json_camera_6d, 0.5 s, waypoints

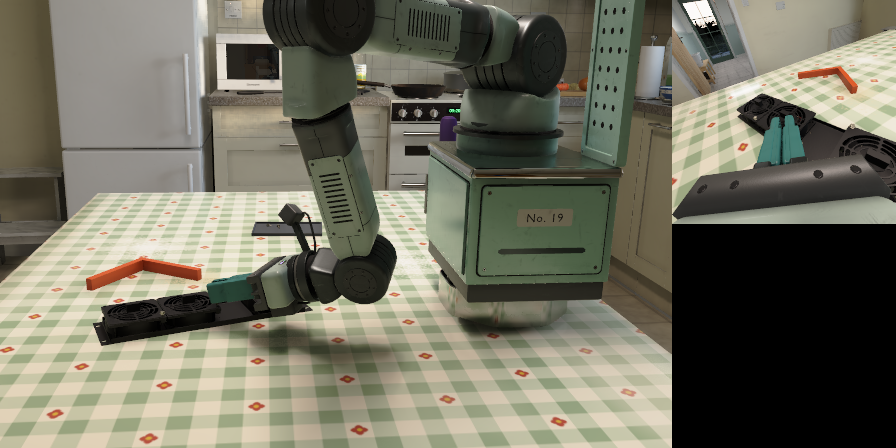R -165 95 1001, -92 17 36, 32 -23 92, 6. Camera 400, 1 -97 -25
{"arm": {"position": [-0.165, 0.095, 1.001], "rotation": [-0.239, -0.958, -0.161, 0.320, -0.234, 0.918], "gripper": 0.006}}

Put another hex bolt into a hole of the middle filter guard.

{"arm": {"position": [-0.165, 0.100, 1.003], "rotation": [-0.239, -0.957, -0.161, 0.319, -0.235, 0.918], "gripper": 0.000}}
